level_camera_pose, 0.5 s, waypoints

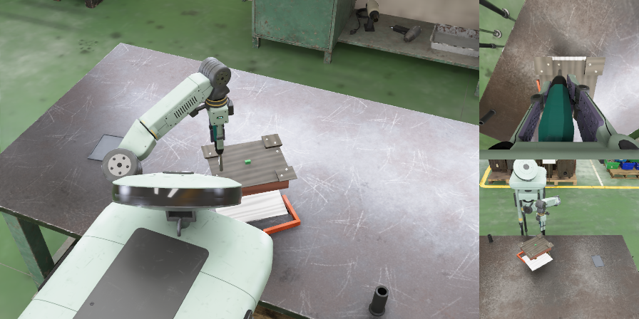R -78 1111 1258, 1 100 0, -23 1 97, 27. Base. Camera 1448, -1 69 73, 100 1 0
R481778564501600500477501597027 B500500500

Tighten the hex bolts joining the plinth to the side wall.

R480778565499600497475503597000
